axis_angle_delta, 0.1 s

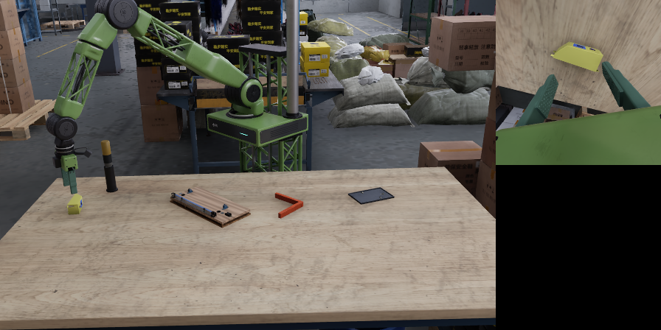R 900 -50 93, 3 -2 -100, 11 99 -1, 80. Base. Camera 1541 1710 845, -61 -70 -37, -74 67 -3

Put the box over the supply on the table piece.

position: -0.5 0.2 0.0; rotation: -0.28 -0.63 -0.73 7.6; gripper: 10.4
base: 0.0 0.0 0.0
